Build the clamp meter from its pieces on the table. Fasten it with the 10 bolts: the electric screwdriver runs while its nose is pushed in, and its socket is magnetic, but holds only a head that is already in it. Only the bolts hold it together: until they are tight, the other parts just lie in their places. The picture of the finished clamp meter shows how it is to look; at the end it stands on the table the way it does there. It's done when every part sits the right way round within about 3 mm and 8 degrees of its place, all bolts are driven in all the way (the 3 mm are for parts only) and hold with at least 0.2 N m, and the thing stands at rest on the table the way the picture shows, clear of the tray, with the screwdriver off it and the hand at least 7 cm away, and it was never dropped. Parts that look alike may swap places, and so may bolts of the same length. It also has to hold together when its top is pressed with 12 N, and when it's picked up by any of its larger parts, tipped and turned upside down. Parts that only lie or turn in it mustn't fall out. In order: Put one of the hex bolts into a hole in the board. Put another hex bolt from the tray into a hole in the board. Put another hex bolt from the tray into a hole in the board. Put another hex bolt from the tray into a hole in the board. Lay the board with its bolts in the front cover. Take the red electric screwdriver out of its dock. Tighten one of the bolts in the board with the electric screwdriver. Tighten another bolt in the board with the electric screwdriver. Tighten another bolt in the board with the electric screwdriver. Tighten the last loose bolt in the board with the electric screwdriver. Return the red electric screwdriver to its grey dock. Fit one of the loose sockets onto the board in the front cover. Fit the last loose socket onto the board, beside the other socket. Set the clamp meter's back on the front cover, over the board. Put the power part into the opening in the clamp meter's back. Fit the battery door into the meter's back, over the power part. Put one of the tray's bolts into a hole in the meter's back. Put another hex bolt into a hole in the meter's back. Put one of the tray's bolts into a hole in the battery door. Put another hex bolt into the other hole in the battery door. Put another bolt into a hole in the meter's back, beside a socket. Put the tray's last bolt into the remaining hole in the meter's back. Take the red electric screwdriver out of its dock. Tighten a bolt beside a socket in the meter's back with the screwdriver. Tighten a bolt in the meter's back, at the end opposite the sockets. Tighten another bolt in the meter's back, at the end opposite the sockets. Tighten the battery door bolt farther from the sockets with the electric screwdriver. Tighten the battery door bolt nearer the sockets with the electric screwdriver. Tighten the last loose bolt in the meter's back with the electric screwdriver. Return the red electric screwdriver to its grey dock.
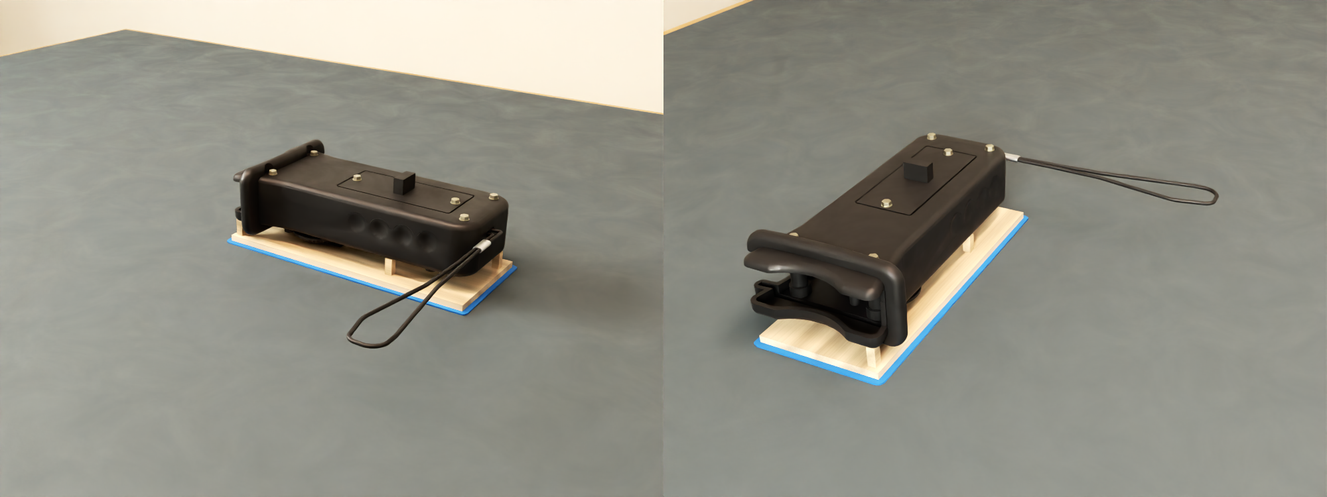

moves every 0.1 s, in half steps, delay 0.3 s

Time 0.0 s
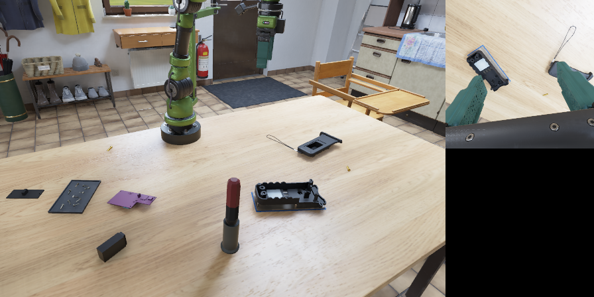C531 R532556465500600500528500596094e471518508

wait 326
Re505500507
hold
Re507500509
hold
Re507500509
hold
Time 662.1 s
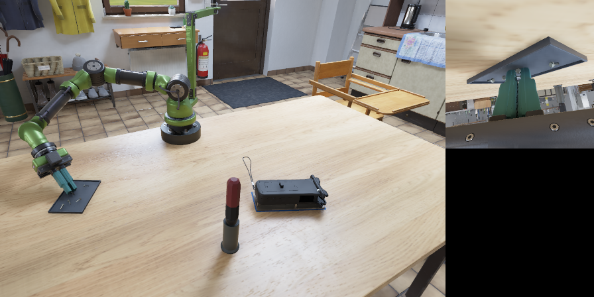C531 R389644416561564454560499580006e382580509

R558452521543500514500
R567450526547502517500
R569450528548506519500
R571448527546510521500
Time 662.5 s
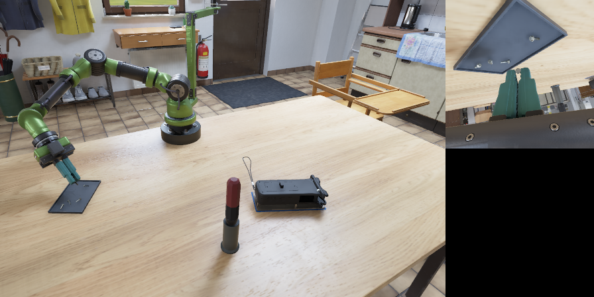C531 R394635418559573464561490579006e386567507

R571446525543512526500
R569444526537514527500
R567442526530516526500e589430488
R567440528520518525500
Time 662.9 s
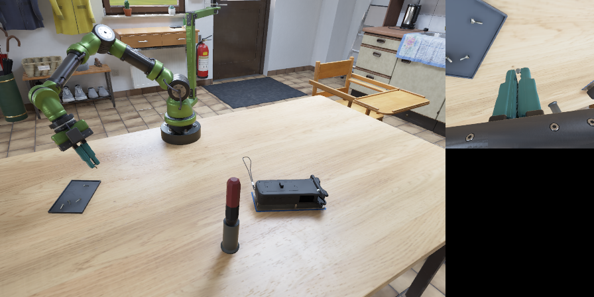C531 R409624424545589491567473569006e399546501

R568440532507520521500
R568444534501522518500
R566444534499524518500
R568446534497524517500
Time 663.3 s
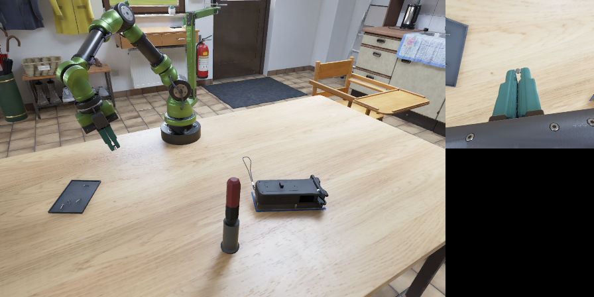C531 R424611430526596507581474553006e419529499

R569454530499522516500
R572462523500522514500e665498521
R583470513502524512500
R593482502504524510500
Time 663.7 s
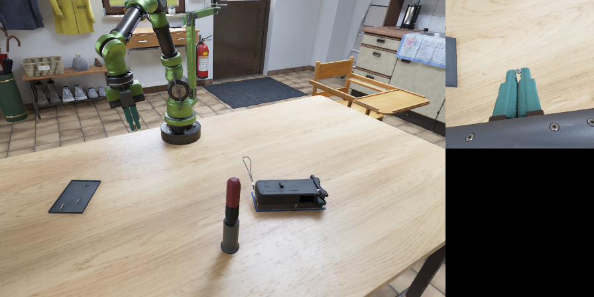C531 R439598437512599502592488537006e448517509

R593500489507524507500
R590514480507522505500
R589520472507522503500
R590524466506520499500
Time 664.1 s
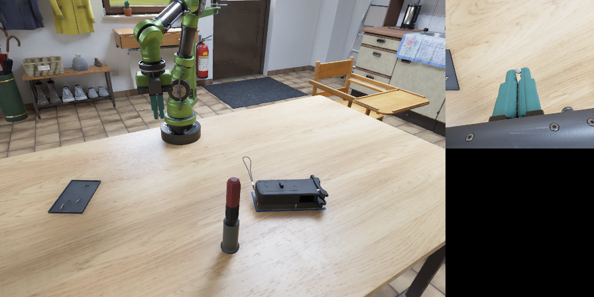C531 R460592440501600503598498518006e478519512

R589530464506520499500
R589532464506520499500
R591530463506520497500
R594528467506520497500e563548460
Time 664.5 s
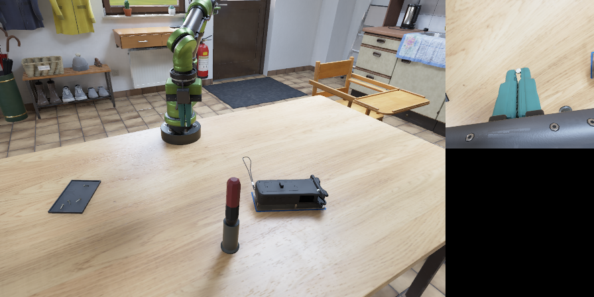C531 R477595435500600508600500503006e485522506

R596526477506520499500
R597526483508520499500
R597526487508520497500
R597526489505520495500
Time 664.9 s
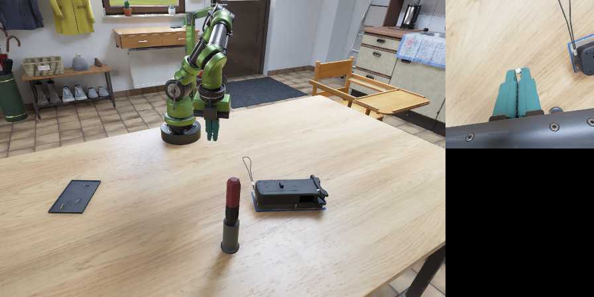C531 R498602427502599514599500487006e500532496

R596526491505522495500e540548482
R598526493508522497500
R600526492506522497500
R600526492505524495500
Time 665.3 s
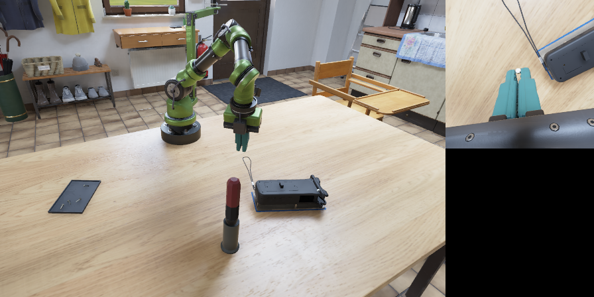C531 R519608424506598519596500472006e509542490

R598526493507524493500
R598526493507524493500
R600526490505524495500
R596528491503522495500
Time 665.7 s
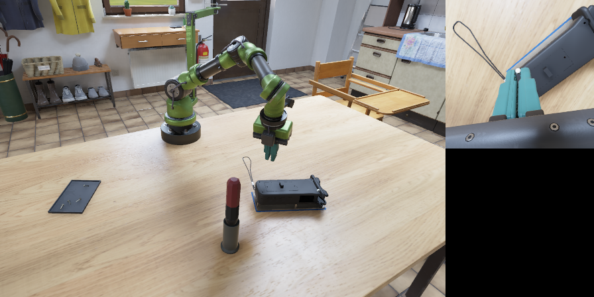C531 R541614423512596524589500455006e517553485

R578534494503518493500
R556540495503514493500
R530538495e507536491
R509530494
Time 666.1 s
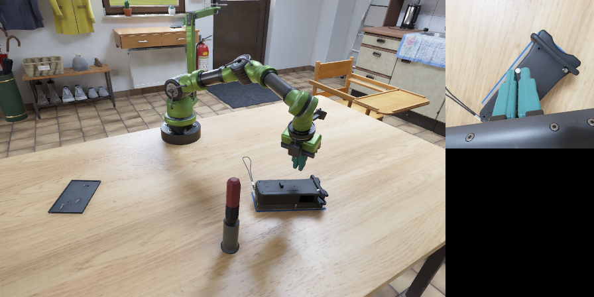C531 R562621421519595527580501440006e519566477

R504514497
R500504498498500500500
hold
R500498500
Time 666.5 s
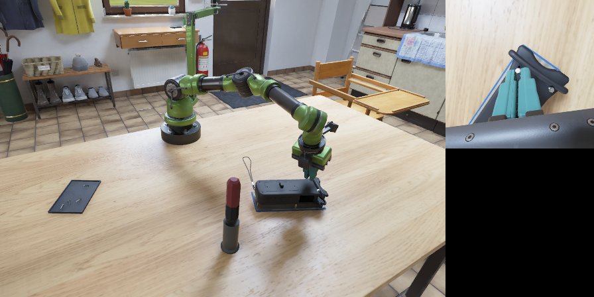C531 R570629421523593527576500435006e520574474

hold
hold
hold
hold
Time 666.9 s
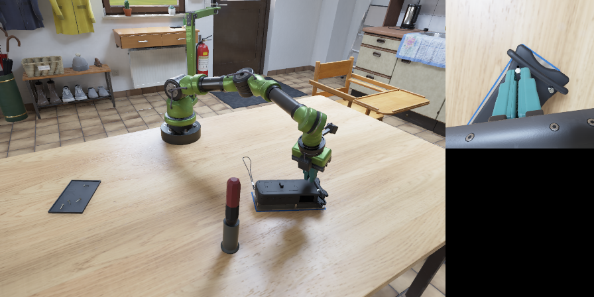C531 R570629421523594526576500435006e521574474

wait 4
R500500502
R503502508
R506504509
R505506505
R502506502
hold
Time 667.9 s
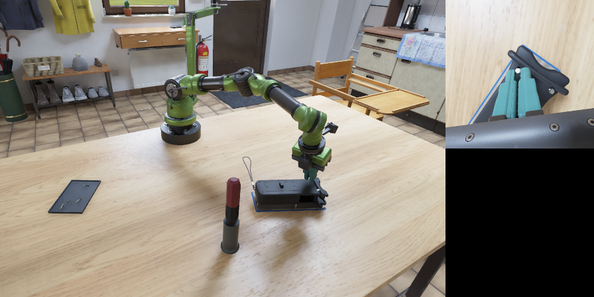C531 R570629421523594526576499435006e521574475

hold
hold
hold
hold
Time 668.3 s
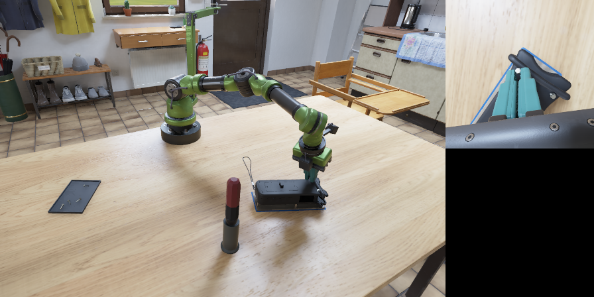C531 R571630422523594526576500435006e522574476

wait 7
R498502500
R498504500
R500504502
R500504502
R500504500
R500504500
hold
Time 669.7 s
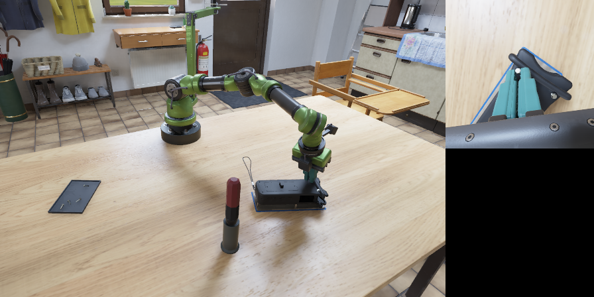C531 R571631422523594526576499435006e522574476

hold
hold
hold
hold
hold
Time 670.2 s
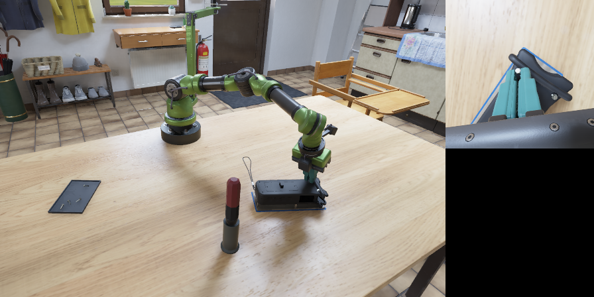C531 R571631422523594526576499435006e522574476

hold
hold
hold
hold
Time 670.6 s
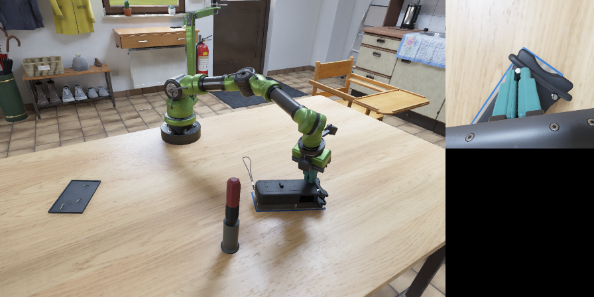C531 R571631422523594526576499435006e522574476

hold
R500504500500500500514
R500504500500500500505
hold
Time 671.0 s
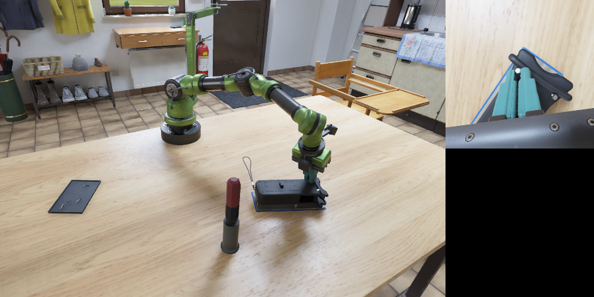C531 R571631422523594526576499435006e522574476

hold
hold
hold
hold
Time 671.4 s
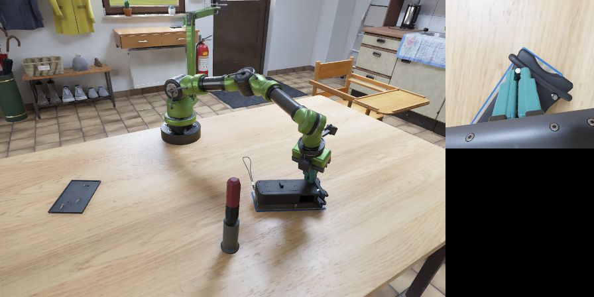C531 R571631422523594527576499435012e522574476

hold
hold
hold
hold
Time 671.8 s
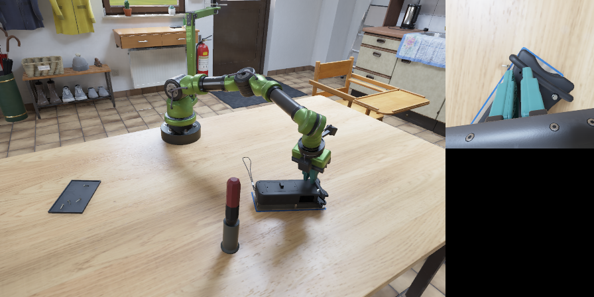C531 R571632422523594526576500435011e522574476

hold
hold
hold
hold
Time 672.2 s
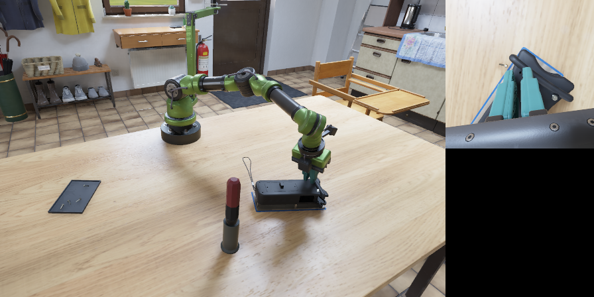C531 R571632422523594526576499435011e522574476

hold
hold
hold
hold
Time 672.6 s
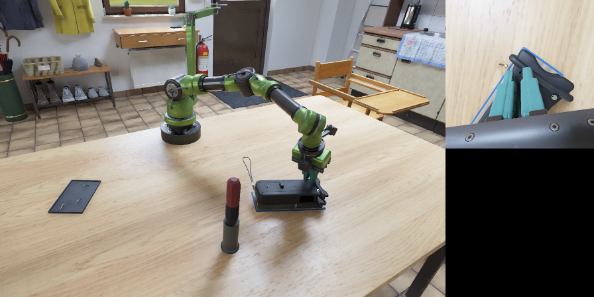C531 R571632422523594526576499435011e522574476

hold
hold
hold
hold
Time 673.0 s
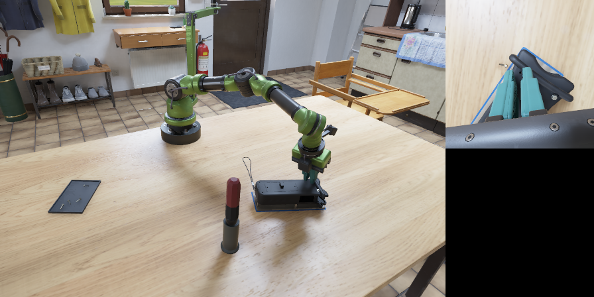C531 R571632422523594526576499435011e522574476

hold
hold
hold
hold
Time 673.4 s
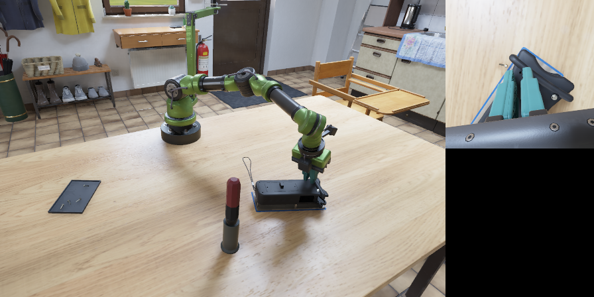C531 R571632422523594526576499435011e522574476

hold
hold
hold
hold
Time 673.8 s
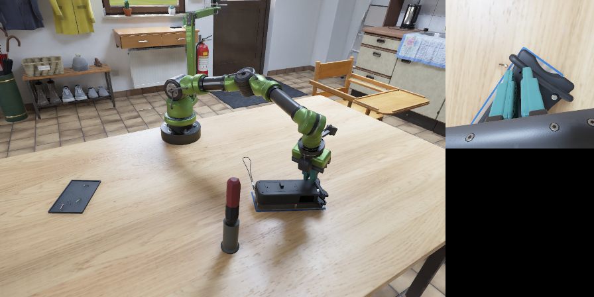C531 R571632422523594526576499435011e522574476

hold
hold
hold
hold
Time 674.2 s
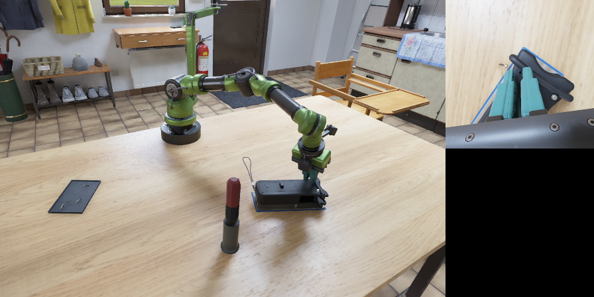C531 R571632422523594526576499435011e522574476

hold
hold
hold
hold
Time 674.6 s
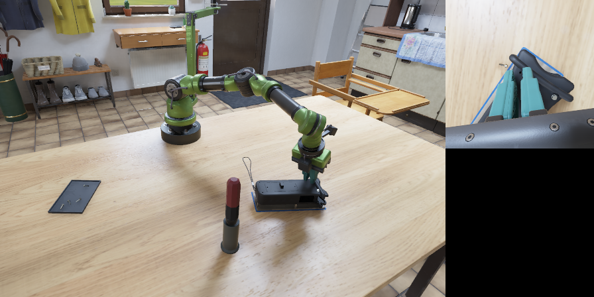C531 R571632422523594526576499435011e522574476

hold
hold
hold
hold
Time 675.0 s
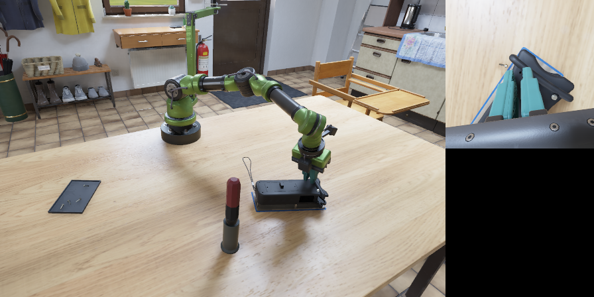C531 R571632422523594526576499435011e522574476

hold
hold
hold
hold
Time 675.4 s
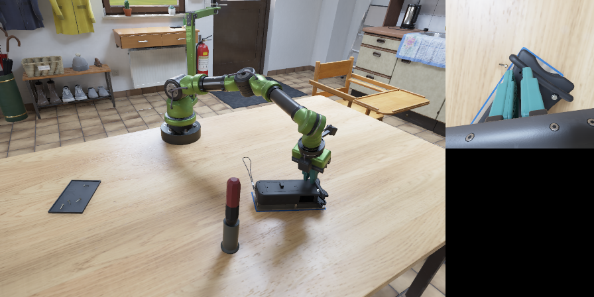C531 R571632422523594526576499435011e522574476

hold
hold
hold
hold
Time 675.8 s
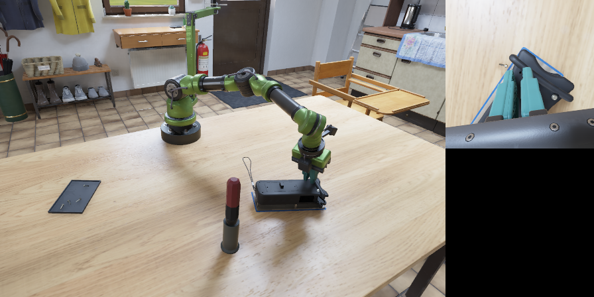C531 R571632422523594526576499435011e522574476

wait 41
R500500500
R500492500
R500478500500500500504
R498470500498496500500
